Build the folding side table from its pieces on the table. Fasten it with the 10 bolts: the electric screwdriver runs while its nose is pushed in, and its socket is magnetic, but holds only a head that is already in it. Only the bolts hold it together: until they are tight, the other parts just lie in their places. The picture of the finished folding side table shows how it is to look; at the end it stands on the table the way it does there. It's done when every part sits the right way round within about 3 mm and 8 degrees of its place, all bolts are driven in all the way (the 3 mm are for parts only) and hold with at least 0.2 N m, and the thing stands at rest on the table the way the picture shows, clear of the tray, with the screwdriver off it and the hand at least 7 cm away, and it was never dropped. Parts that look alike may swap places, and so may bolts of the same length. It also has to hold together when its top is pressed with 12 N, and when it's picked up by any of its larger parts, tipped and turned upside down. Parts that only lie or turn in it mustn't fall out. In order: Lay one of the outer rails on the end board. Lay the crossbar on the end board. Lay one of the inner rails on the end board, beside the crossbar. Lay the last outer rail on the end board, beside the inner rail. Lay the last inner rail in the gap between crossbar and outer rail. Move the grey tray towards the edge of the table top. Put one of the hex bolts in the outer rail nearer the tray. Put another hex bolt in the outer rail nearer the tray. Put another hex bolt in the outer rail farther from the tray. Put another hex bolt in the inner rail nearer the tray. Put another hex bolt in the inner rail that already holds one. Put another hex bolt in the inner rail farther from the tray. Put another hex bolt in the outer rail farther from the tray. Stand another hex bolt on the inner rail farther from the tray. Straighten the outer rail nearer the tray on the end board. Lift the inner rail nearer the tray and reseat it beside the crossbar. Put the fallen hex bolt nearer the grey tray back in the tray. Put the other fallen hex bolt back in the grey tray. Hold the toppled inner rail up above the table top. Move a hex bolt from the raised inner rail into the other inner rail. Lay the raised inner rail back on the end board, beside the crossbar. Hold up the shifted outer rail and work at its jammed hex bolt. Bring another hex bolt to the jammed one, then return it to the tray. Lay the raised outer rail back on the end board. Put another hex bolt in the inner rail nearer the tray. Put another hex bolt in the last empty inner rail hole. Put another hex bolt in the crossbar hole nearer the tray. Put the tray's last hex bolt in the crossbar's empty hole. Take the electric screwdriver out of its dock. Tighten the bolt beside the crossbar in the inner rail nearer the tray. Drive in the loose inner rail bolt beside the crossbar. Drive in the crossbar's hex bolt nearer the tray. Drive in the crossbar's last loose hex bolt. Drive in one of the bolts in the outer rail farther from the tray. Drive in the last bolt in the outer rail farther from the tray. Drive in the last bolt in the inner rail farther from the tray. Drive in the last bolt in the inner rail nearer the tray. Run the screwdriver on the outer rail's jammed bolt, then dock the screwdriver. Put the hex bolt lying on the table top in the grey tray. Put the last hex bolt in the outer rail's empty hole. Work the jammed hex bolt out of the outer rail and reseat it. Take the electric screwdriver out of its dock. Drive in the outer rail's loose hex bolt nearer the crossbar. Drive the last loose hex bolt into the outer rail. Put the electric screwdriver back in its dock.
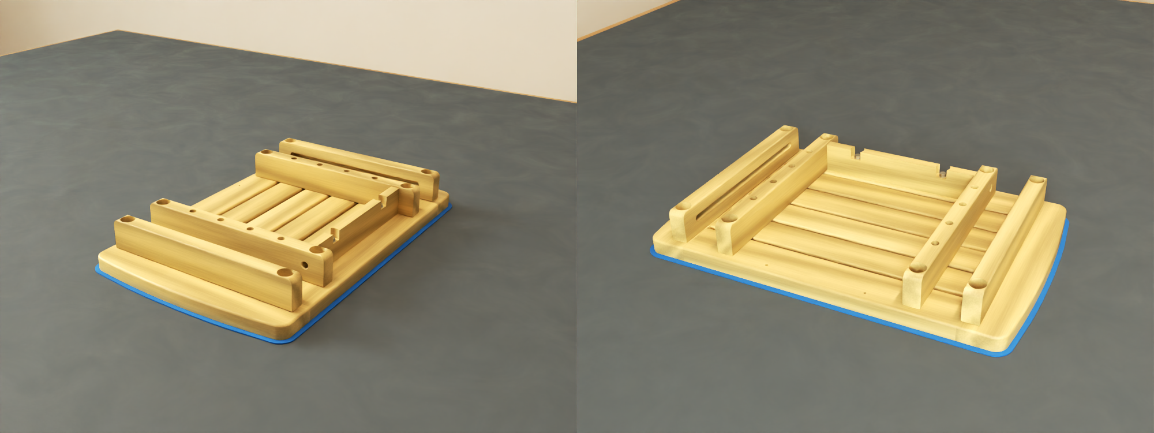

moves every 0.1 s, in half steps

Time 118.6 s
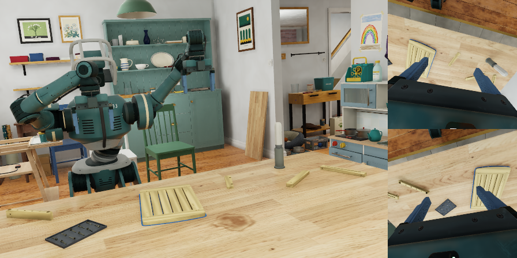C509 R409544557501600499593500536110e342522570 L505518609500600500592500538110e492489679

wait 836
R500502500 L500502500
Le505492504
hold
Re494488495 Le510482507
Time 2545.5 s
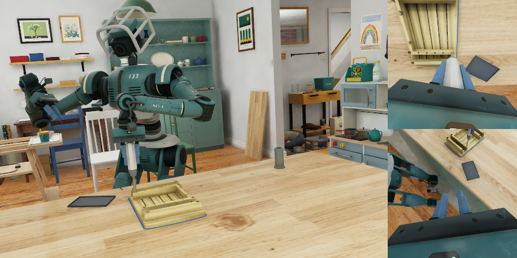C509 R355536612558577474476486404024e303540682 L441573545500600501401500488030e507534579

hold
L500514500
hold
hold
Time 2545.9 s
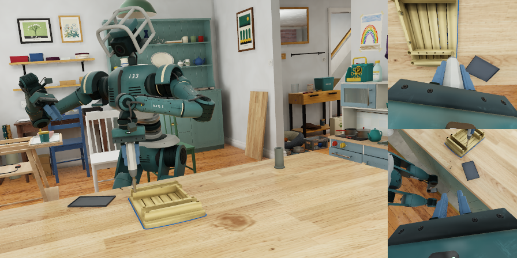C509 R355536612558577474476486404024e303540682 L441573545500600501401500488030e507534579

hold
hold
hold
hold
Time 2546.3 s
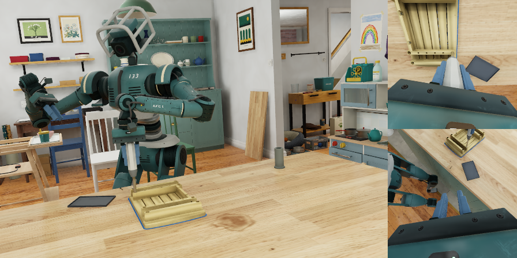C509 R355536612558577474476486404024e303540682 L441573545500600501401500487030e507534579

L499514502
hold
hold
L500514500
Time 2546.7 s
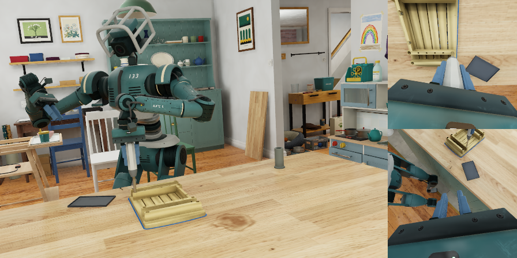C509 R355536612558577474476486404024e303540682 L441573545500600501401500488030e507534579

hold
hold
hold
hold
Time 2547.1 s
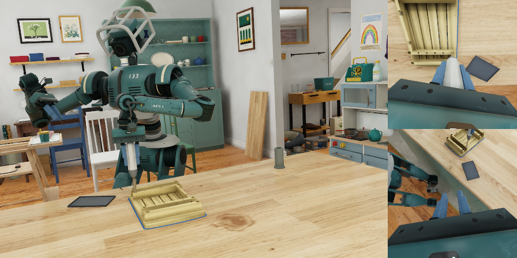C509 R355536612558577474476486404024e303540682 L441573545500600501401500488030e507534579

hold
hold
hold
hold
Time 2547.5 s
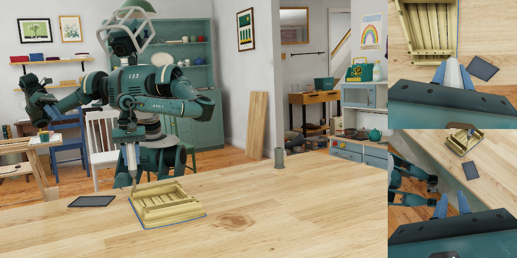C509 R355536612558577474476486404024e303540682 L441573545500600501401500488030e507534579

hold
Le489542512
hold
hold
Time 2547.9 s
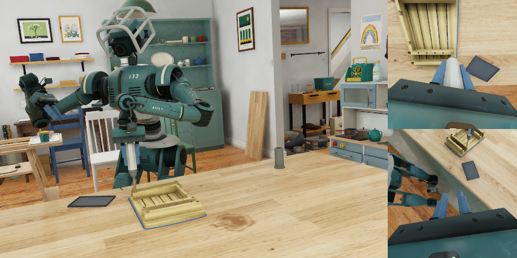C509 R355536612558577474476486404024e303541681 L441573545500600501401500488030e505538580

hold
hold
hold
hold
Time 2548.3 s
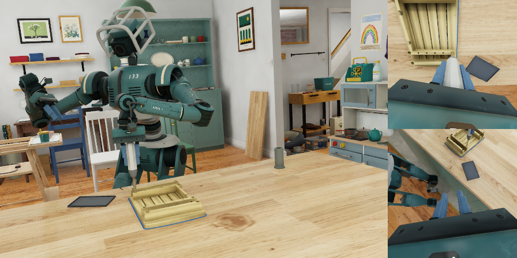C509 R355536612558577474476486404024e303541681 L441573545500600501401500488030e505538580

hold
hold
hold
hold
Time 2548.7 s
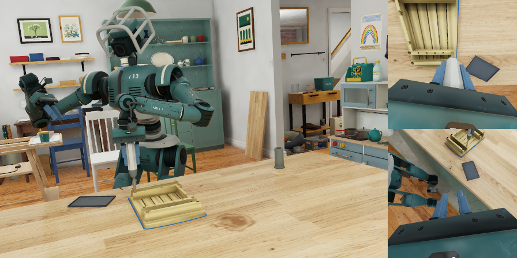C509 R355536612558577474476486404024e303541681 L441573545500600501401500488030e505538580

hold
hold
hold
hold
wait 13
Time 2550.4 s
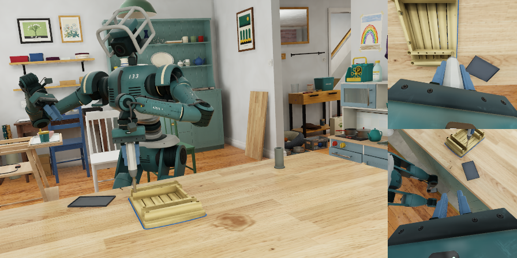C509 R355536612558577474476486404024e303541681 L441573545500600501401500488030e505538580

hold
hold
hold
hold
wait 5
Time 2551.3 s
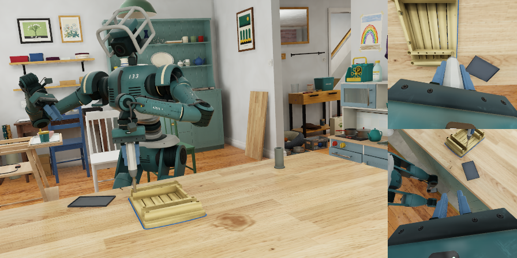C509 R355536612558577474476486404024e303541681 L441573545500600501401500488030e505538580

hold
hold
hold
hold
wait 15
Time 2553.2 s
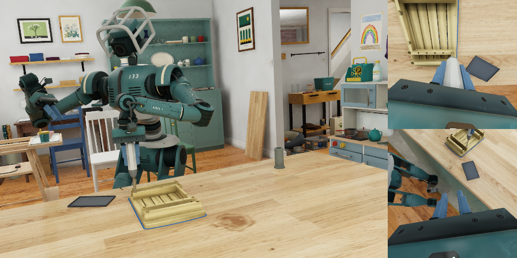C509 R355536612558577474476486404024e303541681 L441573545500600501401500488030e505538580

hold
hold
hold
hold
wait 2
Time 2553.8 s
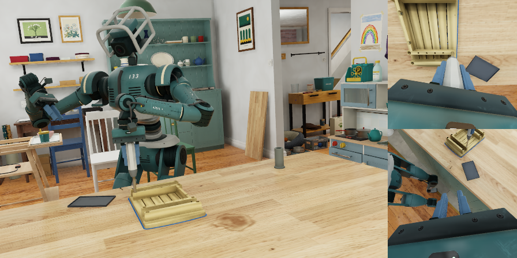C509 R355536612558577474476486404024e303541681 L441573545500600501401500488030e505538580

hold
hold
hold
hold
hold
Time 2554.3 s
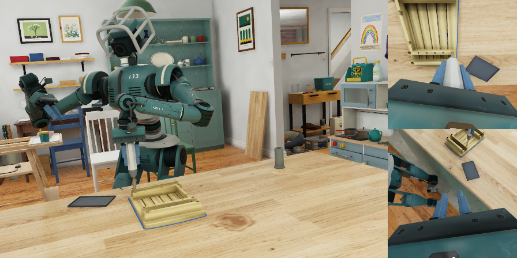C509 R355536612558577474476486404024e303541681 L441573545500600501401500488030e505538580

hold
hold
hold
hold
hold
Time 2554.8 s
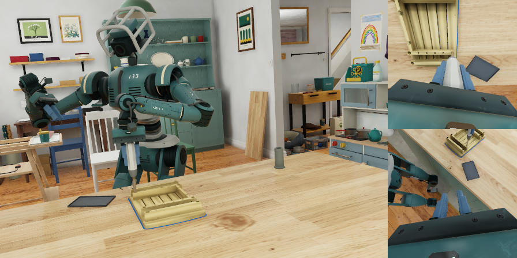C509 R355536612558577474476486404024e303541681 L441573545500600501401500488030e505538580

hold
hold
hold
hold
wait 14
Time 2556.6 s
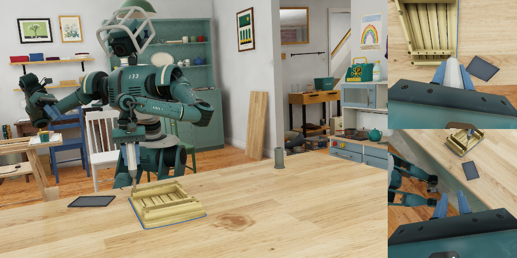C509 R355536612558577474476486404024e303541681 L441573545500600501401500488030e505538580

hold
hold
hold
hold
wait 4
